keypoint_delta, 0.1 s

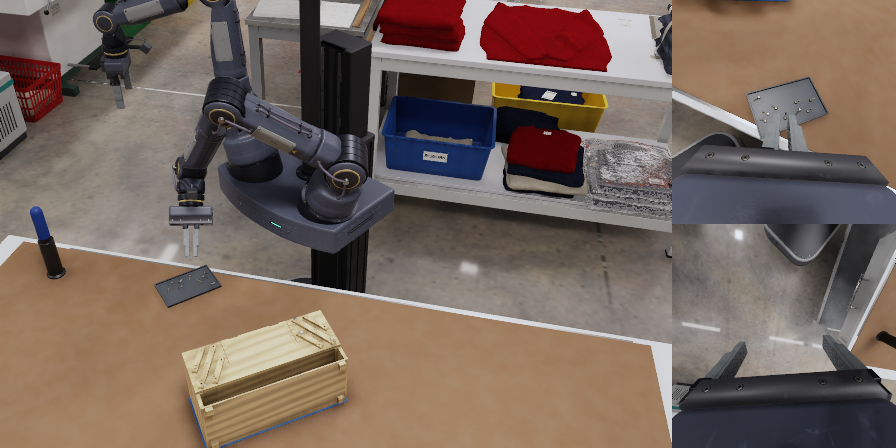R -594 875 1710, 0 100 0, 7 0 -100, 110. L -360 1120 1302, 4 72 -69, -99 -7 -13, 10. Base. Camera 1186, 1 62 79, 100 -2 0

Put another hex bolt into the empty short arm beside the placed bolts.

R500500500500500504501500495 L499522506495500501495496495 B500500500
